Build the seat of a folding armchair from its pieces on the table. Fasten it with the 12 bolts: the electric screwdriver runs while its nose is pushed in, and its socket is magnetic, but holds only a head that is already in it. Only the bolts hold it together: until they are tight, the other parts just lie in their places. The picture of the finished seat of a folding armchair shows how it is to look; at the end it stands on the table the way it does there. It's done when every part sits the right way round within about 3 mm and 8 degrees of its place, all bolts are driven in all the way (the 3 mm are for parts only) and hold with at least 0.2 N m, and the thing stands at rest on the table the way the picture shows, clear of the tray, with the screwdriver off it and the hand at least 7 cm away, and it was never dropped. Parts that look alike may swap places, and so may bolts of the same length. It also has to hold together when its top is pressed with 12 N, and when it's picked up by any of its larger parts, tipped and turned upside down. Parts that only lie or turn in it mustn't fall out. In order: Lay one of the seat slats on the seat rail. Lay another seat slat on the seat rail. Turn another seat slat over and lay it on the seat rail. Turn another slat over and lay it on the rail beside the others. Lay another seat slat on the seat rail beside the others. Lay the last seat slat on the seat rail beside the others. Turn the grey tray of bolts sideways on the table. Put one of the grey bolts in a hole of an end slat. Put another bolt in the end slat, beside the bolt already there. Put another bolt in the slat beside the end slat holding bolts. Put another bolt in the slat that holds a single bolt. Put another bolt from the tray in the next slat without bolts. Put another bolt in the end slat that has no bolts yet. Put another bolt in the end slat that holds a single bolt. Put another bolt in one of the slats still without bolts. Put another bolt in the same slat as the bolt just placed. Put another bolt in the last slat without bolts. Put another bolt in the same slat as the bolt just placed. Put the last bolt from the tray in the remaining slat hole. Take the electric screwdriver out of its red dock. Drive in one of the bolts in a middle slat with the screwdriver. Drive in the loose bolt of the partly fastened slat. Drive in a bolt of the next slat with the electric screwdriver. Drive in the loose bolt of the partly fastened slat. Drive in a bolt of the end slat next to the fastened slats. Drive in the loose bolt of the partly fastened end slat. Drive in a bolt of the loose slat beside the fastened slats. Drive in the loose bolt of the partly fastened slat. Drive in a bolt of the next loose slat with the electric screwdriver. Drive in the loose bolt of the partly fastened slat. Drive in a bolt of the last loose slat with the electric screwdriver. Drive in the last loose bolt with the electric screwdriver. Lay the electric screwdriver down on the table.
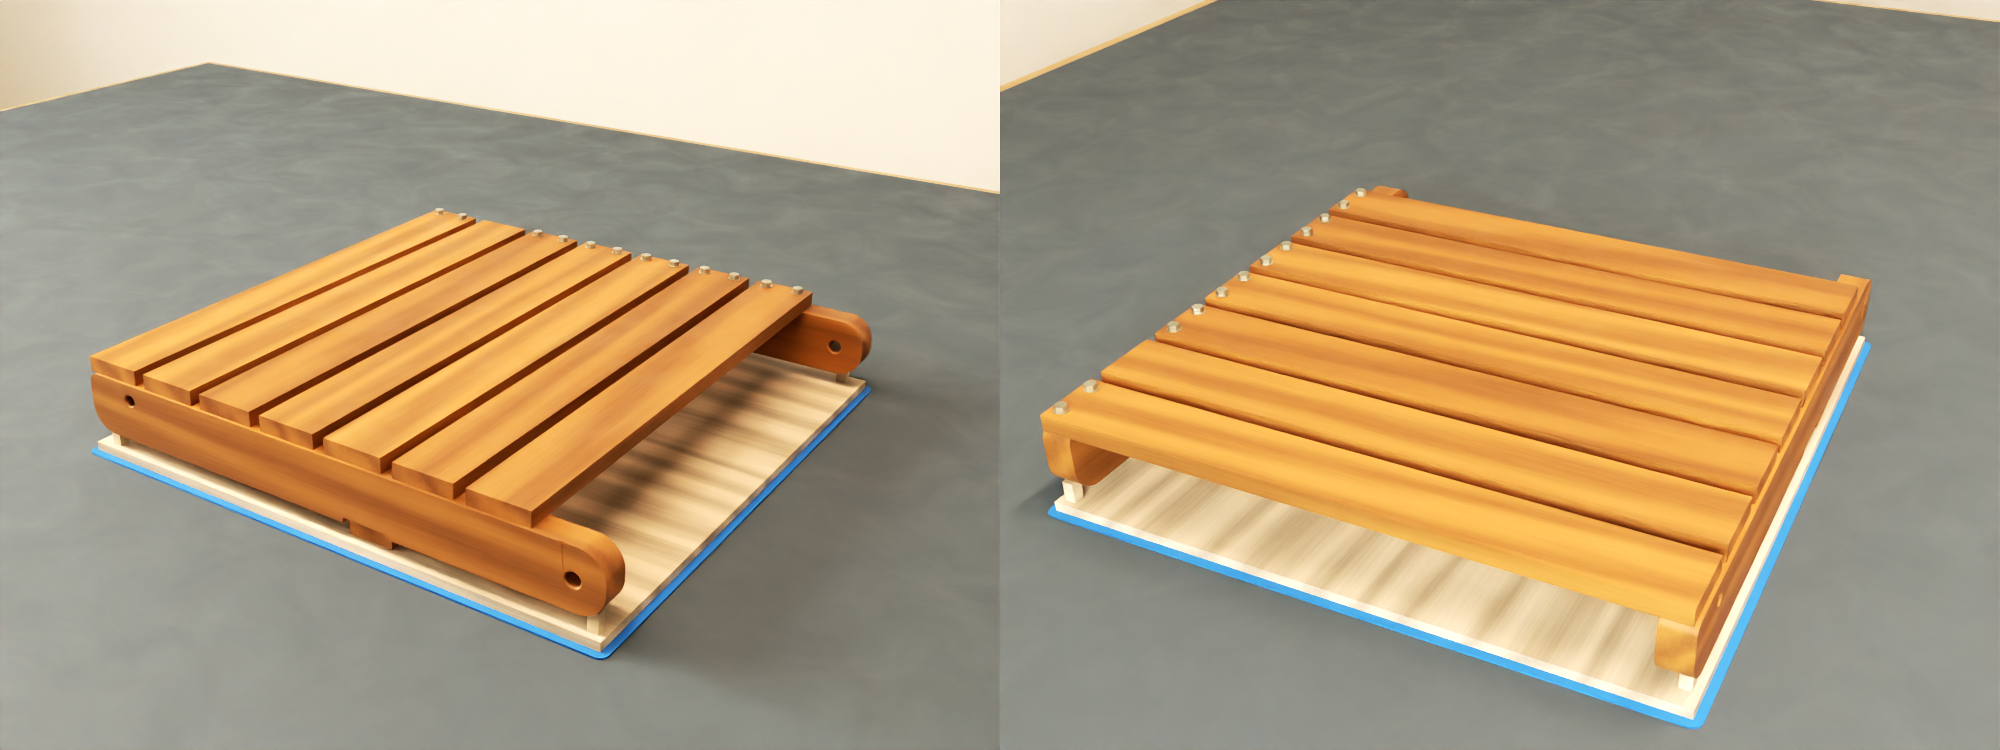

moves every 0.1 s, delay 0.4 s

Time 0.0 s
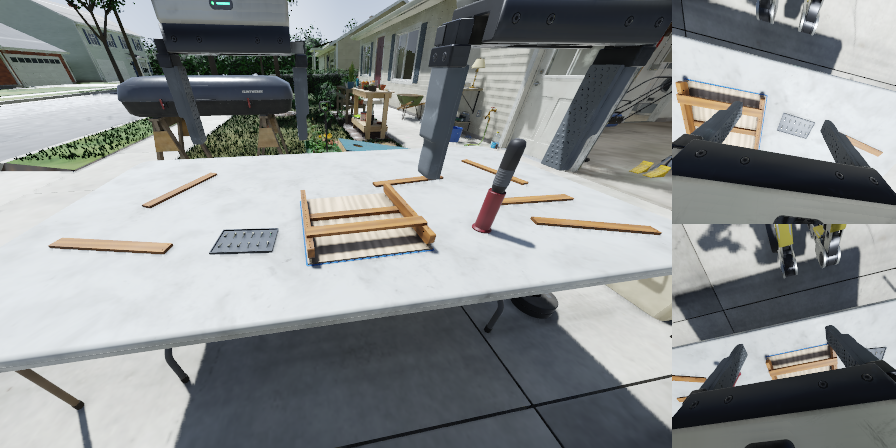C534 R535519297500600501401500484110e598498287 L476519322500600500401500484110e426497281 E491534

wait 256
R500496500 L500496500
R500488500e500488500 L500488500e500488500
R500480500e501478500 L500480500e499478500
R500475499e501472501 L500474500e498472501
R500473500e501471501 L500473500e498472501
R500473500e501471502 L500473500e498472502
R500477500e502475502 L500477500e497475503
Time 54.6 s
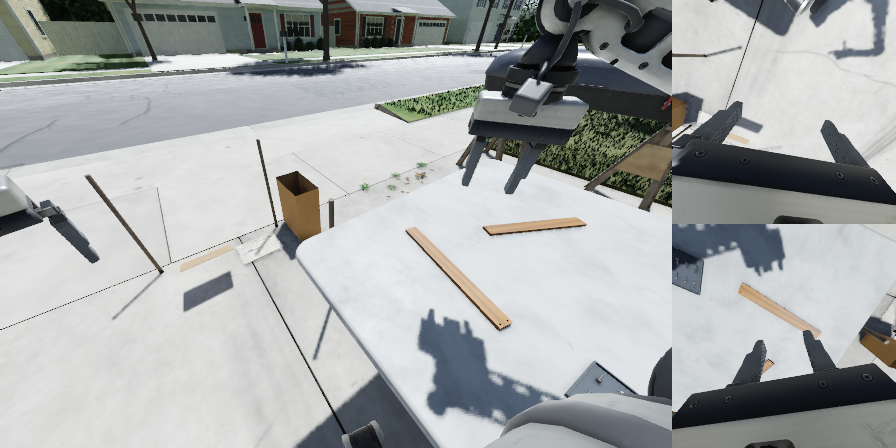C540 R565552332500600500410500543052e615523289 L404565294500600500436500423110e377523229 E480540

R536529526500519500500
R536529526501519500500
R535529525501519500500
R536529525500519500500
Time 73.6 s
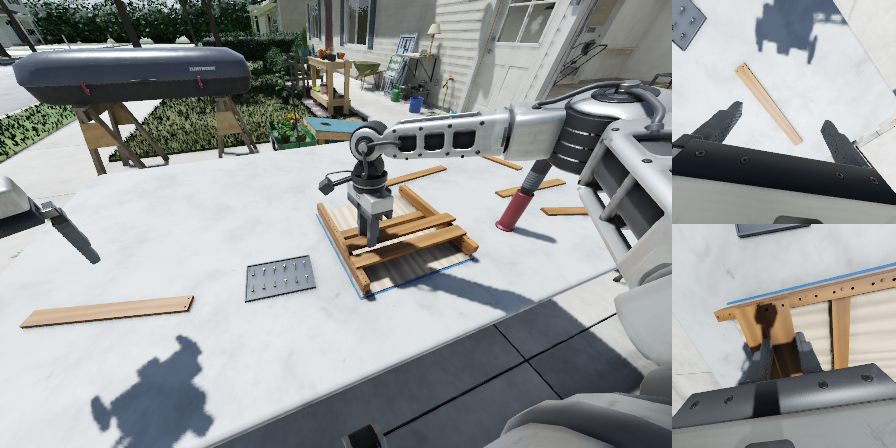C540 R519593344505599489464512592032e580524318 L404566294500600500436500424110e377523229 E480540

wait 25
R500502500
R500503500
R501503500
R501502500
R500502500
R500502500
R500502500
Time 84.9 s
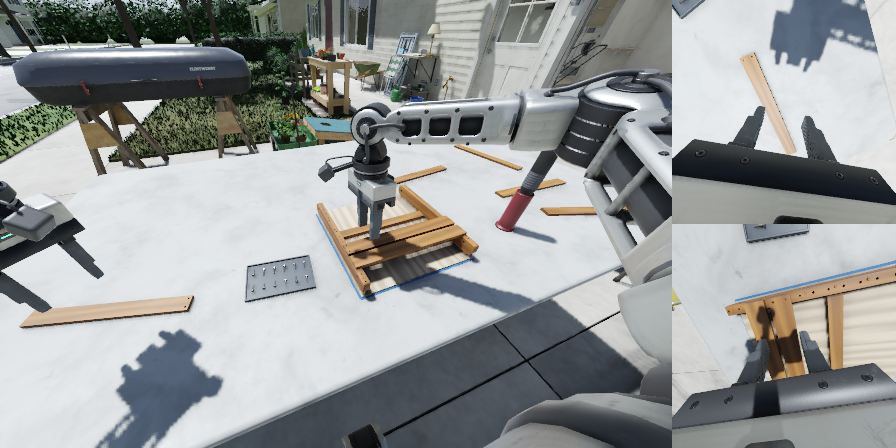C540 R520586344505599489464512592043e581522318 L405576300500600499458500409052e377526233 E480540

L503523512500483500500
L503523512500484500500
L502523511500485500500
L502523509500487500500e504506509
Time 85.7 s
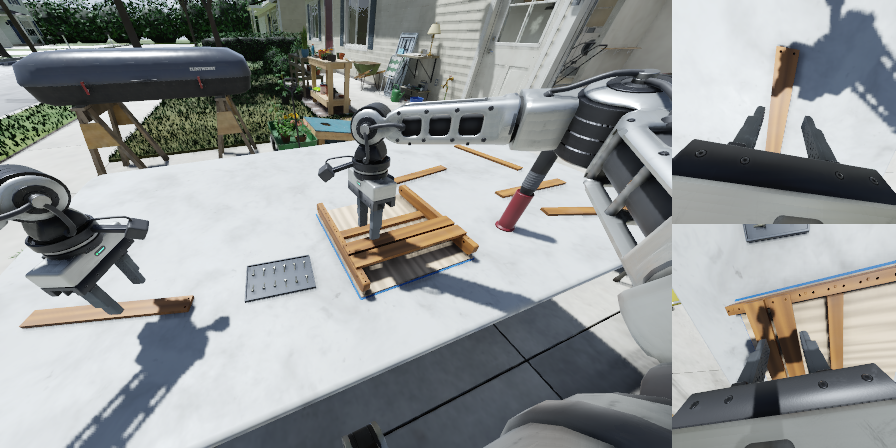C540 R520586344505599489464512592043e581522318 L407595309500600499506499400052e380533242 E480540

hold
L500500500
hold
hold
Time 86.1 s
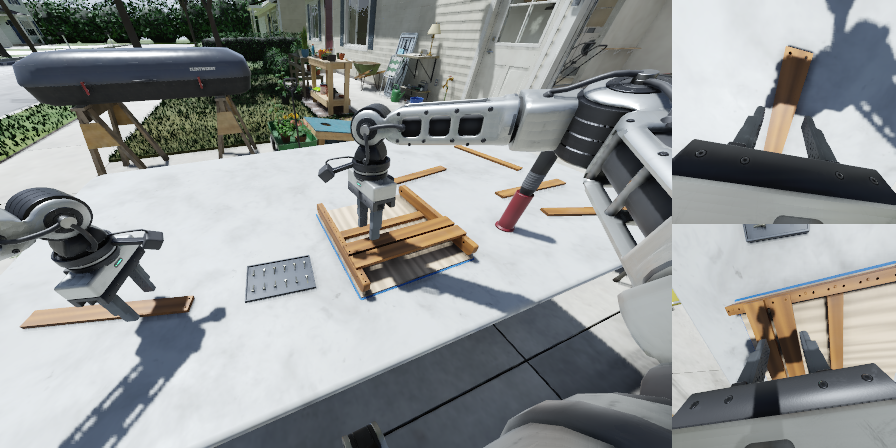C540 R520586344505599489464512592043e581522318 L407603311500600500512500401052e381536244 E480540

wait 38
R501500499500500500509
R510498494501500500500 L500504500
R521495487502500501500 L500508500
R533492479503500502500e539497478 L500510500
R541490474504500502500 L499509500
R544490472505500502500 L499506500
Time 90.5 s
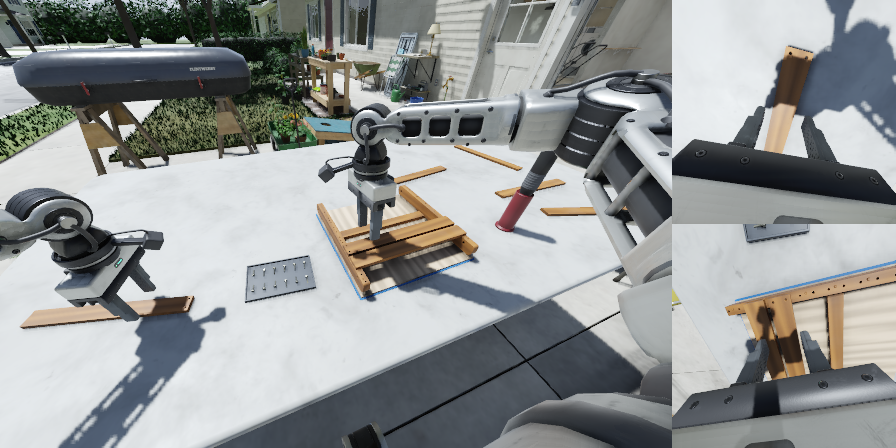C540 R520586344505599489464512592053e581522318 L407603311500600500512500401052e381536244 E480540

R543490473505500502500 L500502501500500500460
R536492477504500501500 L500500500500500500460
R527494482502500500500 L500500500500500500467
R515497490501500500500
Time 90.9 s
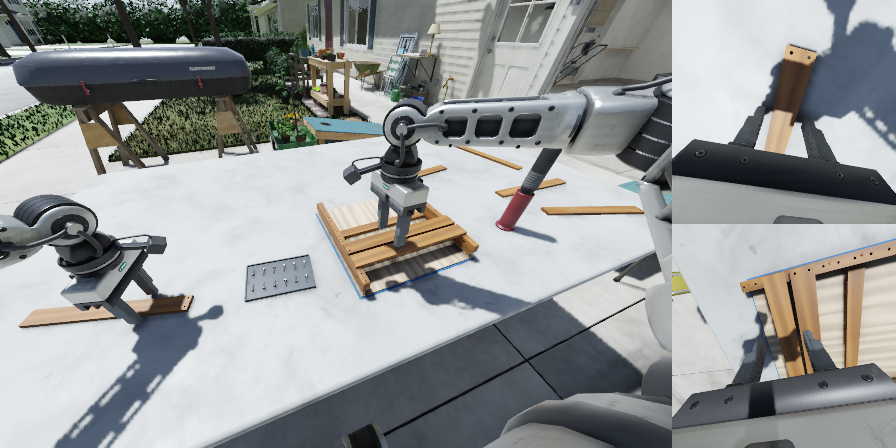C540 R532582336502600494464507593052e596521309 L407606311500600500512500401052e381537244 E480540

hold
R501500500
hold
hold
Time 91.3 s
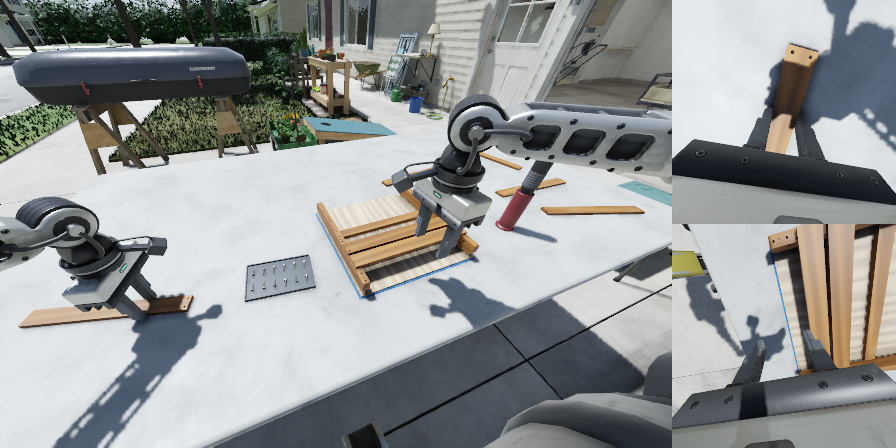C540 R548579326500600500464500593052e612526294 L407607311500600500512500401032e381537245 E480540

L500499500
L500491500
L500482500
L500474500
L501471500e500485499
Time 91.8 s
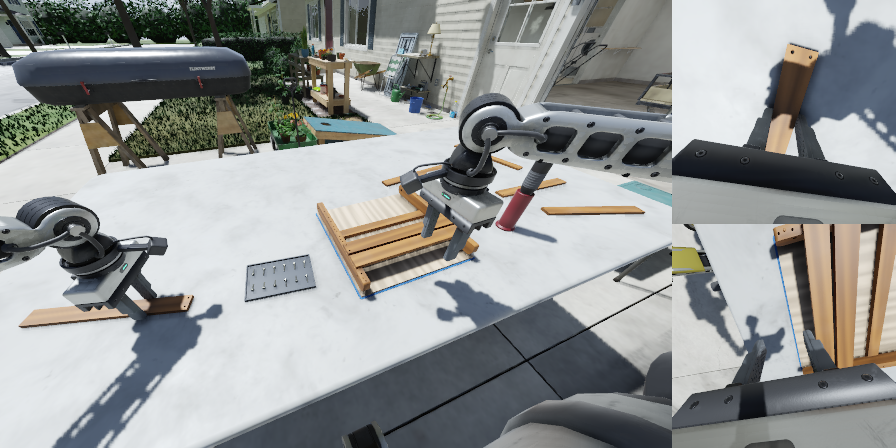C540 R549579325500600500464500593052e613526293 L407607311500600500512500401032e381537245 E480540

L501466500
L500463500
L500467500
L500476500
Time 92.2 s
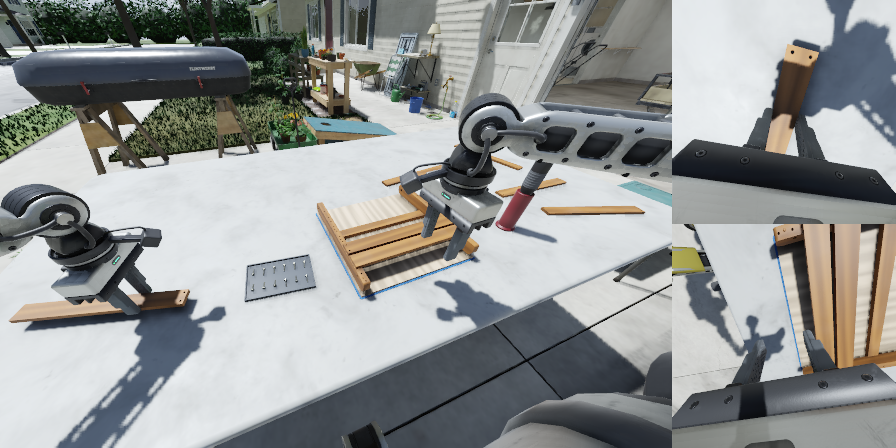C540 R549579325500600500464500593052e613526293 L407600311500600500512500401032e381535244 E480540

L500488500
hold
L500500500
hold
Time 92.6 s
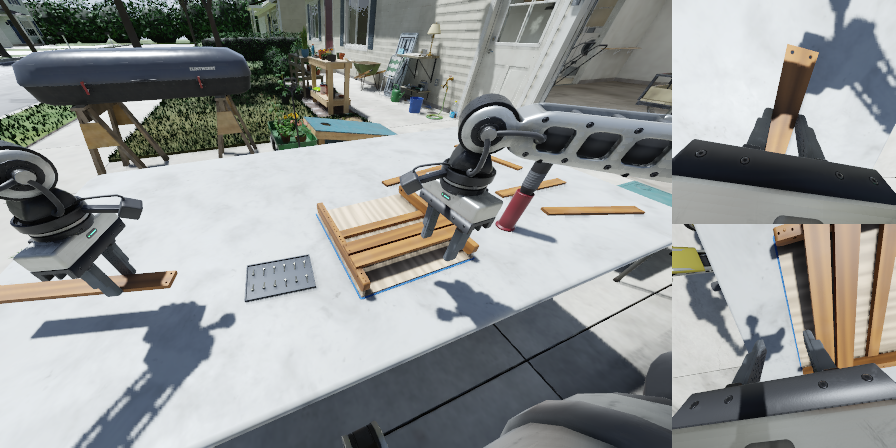C540 R549579325500600500464500593052e613526293 L407586311500600500512500401032e381529243 E480540

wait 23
E512501
E536501
E563500
E576500
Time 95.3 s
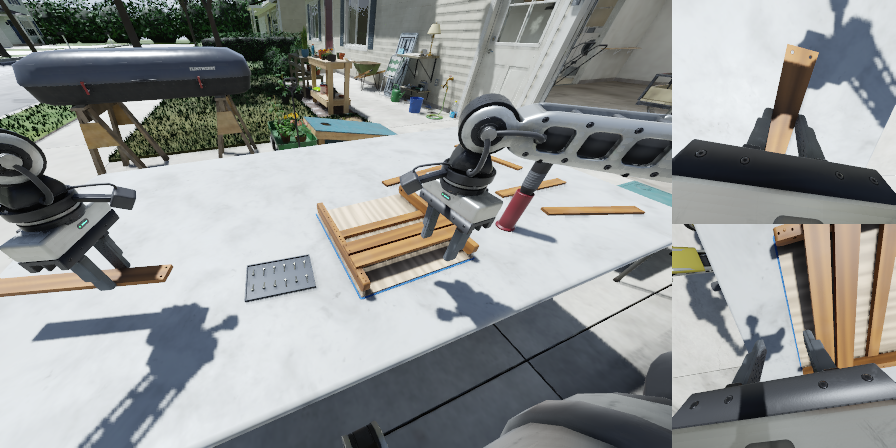C540 R549579325500600500464500593052e613526293 L407583311501600500512500401032e381528243 E480540

E566500
hold
hold
hold
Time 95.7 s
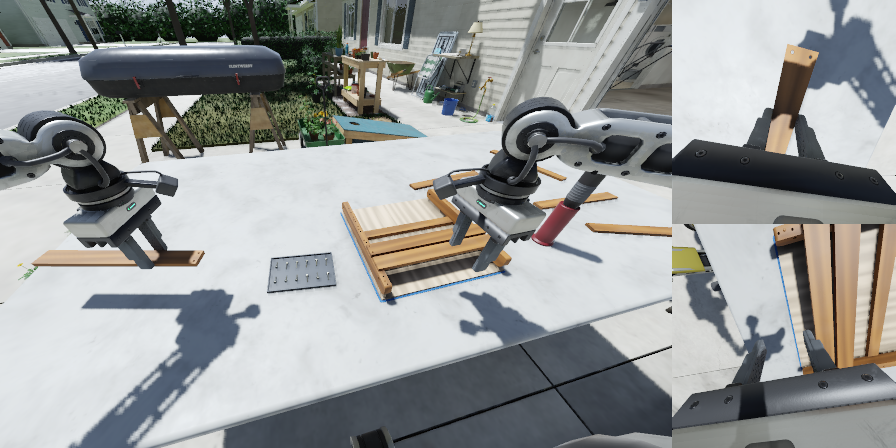C540 R564579316500600500479500598052e622526274 L421583325501600500496500400032e385528262 E489540

hold
hold
hold
hold
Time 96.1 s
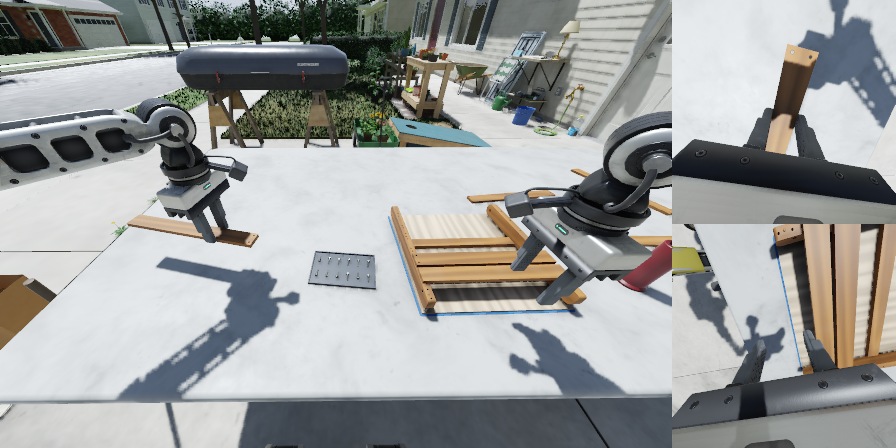C540 R579579304500600500497500600052e628526251 L440583338501600500478500403032e393528283 E500540

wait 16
B500500498
R502500498 L503500501500501501500 B499500493
R505500496500502500500 L507499503500502501500 B498500486
R508500493500503500500 L511499505500503500500 B497500478
R509500492500503500500 L513499506500503500500 B497500471
R509500491500503500500 L514500507500503500500 B496500464
R509500491500503500500 L514500507500503500500 B495500457
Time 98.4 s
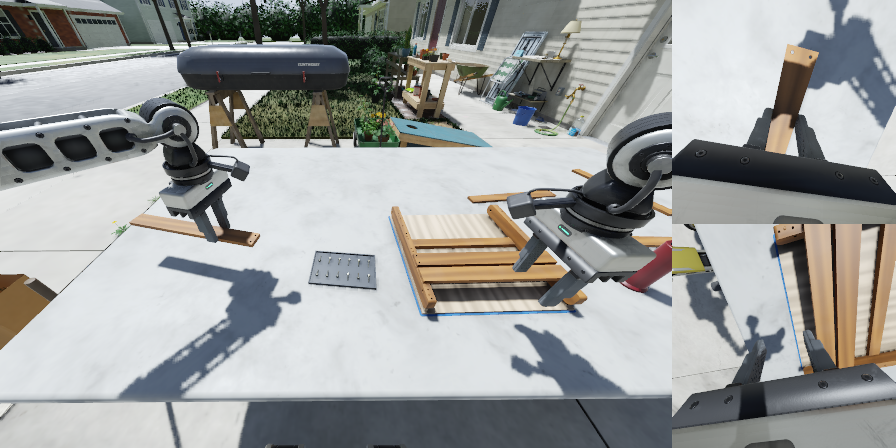C540 R580579303500600500498500600052e629527250 L441583338500600500477500403032e394527284 E500540

R509500490500503500500 L514500506501503500500 B494500451
R509500491500503500500 L513500505501503500500 B493501445
R508500491500503500500 L512500505500503500500 B492501439
R507500492500503500500 L512499504500503500500 B492500434
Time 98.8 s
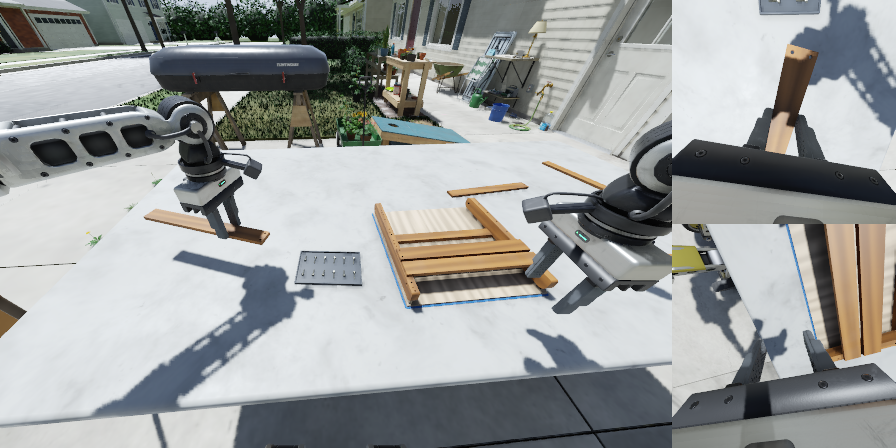C540 R583579300500600500502500600052e630529245 L446582341500600500473500404032e398527287 E500540

R507500493500503500500 L512499504 B492500430
R506500494 L510500504501502500500 B491501426
R505500494500502500500 L508500503500502500500 B490501423
R504500494 L507499502500502500500 B490501420
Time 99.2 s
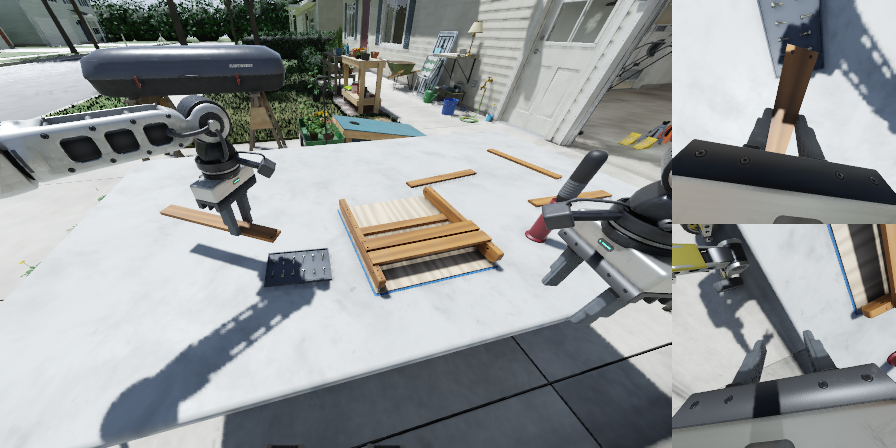C540 R587579296500600500507500600052e631531239 L452583343500600500468500405032e402527291 E500540

R505500495500502500500 L507499502 B490501418
R504500496 L506500502501502500500 B490501416
R503500496 L505500502 B490500415
R502500497 L504500501500501500500 B490500414
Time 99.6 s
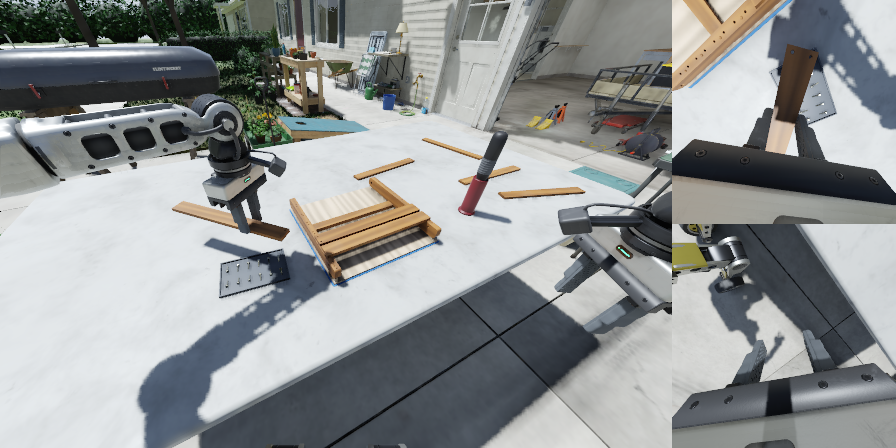C540 R589579293500600500510500599052e632534235 L456583345500600500465500406032e406527293 E500540

B489501414
B489501416
R498499501 L498500500 B490501418
R498500502 L497500500 B491501420
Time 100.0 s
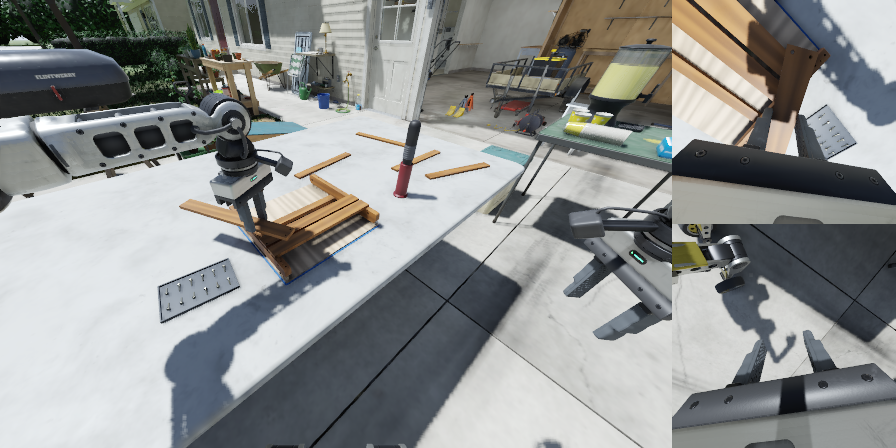C540 R591579291500600500512500599052e632535232 L459582346500600500463500407032e407527295 E500540

R498500503 L496500499500499500500 B491501422
R498500503 L495499498 B491500425
R497500504500499500500 L494499498500498500500 B491500429
R496500505500498500500 L493500497500498500500 B492501434
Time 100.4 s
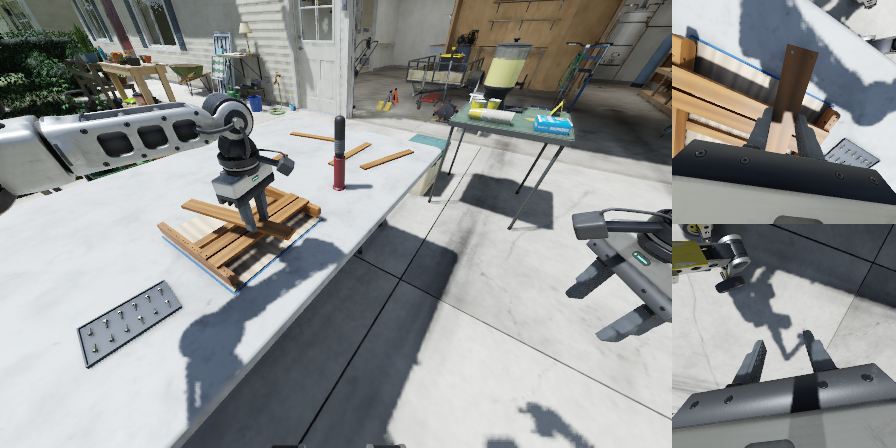C540 R591579291500600500512500599052e632535232 L459582346500600500463500407032e408527295 E500540

R494500506500498500500 L491500496500498500500 B492501440
R493500507499498499500 L489500496500498500500 B493500445
R493500507499497499500 L489500496500497500500 B494500451
R493500508500497500500 L489500496500497500500 B495500457
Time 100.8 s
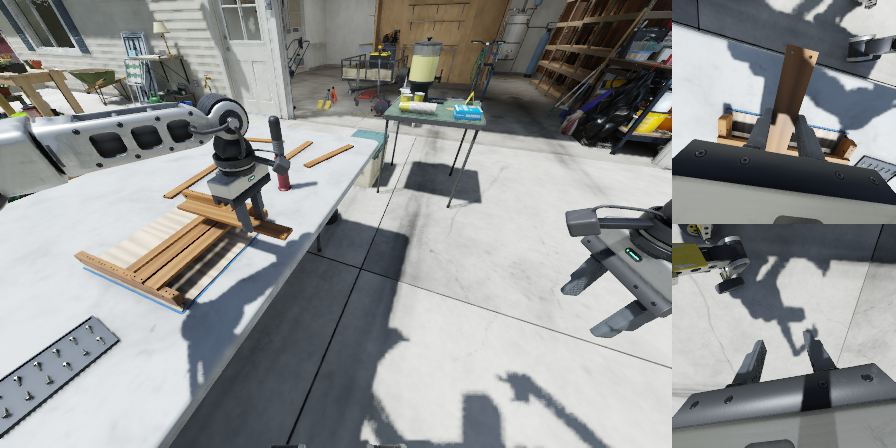C540 R590579292500600500511500599052e631534234 L457582345500600500464500407032e406527294 E500540

R492500508500497500500 L487500496500497500500 B496500464
R492500508500497500500 L487500495500498500500 B497500471
R491500509500497500500 L487500495500497500500 B497500478
R490500509500497500500 L486500494500497500500e490496491 B498500485
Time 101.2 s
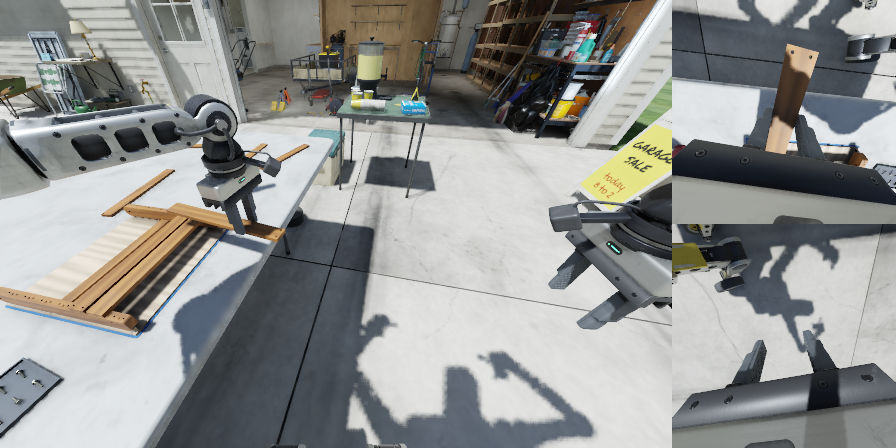C540 R587579295500600500508500600052e631532239 L453582343500600500468500405032e403528292 E500540

R490500509500497500500e497491513 L486499493500497500500 B499500492
R491500509500497500500 L486500494500497500500
R492499508501497500500 L488500495500497500500
R494500505 L492501495
